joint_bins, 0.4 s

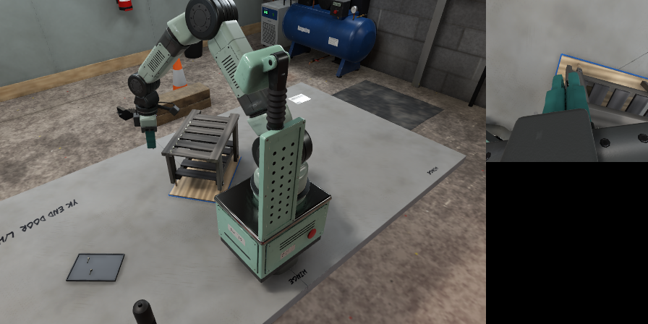R joints -5 34 18 105 -10 40 -38, 458 142 991, 3 8 -100, 91 -42 -1, 6. Camera -491 473 1644, 63 -48 -61, -62 -79 -2

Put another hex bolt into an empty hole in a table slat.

125 134 105 100 127 169 159 0
